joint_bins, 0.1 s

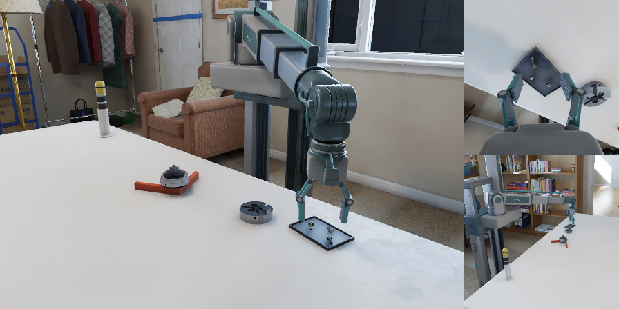R joints -54 80 156 156 0 -79 15, 495 614 51, 0 0 -100, 64 -77 0, 70. Torso joints 688. Base. Camera 1104 983 405, -66 -68 -31, -72 69 0

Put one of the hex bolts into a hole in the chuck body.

128 128 126 126 128 128 132 81 128 128 128 128
